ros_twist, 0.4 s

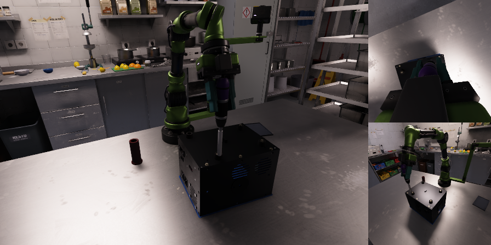R 489 -83 343, 40 -9 -91, -17 -98 2, 35. Camera 886 -369 524, -83 38 -42, 43 90 -3

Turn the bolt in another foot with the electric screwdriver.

twist: {linear: {x: -0.001, y: 0.002, z: -0.002}, angular: {x: 0.00, y: 0.00, z: 0.00}}
gripper: {position: 0.000}
